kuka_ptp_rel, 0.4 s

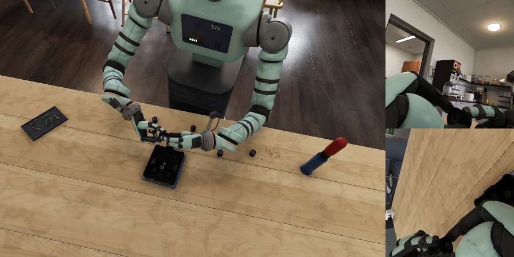R joints 39 28 -19 107 91 -64 131, 526 -6 958, 0 98 20, 57 17 -81, 6, tips 13 25 105, 13 49 106, 6 38 53. L joints 31 15 -11 104 96 -45 11, 528 5 961, 0 -97 -26, -82 15 -56, 4, tips 13 -26 104, 13 -50 105, 6 -37 55. Torso joints 191. Base. Camera 846 158 1554, -53 -12 -84, -32 94 7

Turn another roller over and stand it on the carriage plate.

R: GRIP(9.8)
R: SET_thumb({thumb_x 0.6, thumb_y -5.3, thumb_z 1.1})
R: SET_index({index_x -0.1, index_y 4.9, index_z 1.0})
L: GRIP(0.0)
L: SET_middle({middle_x 0.1, middle_y -1.1, middle_z -1.4})
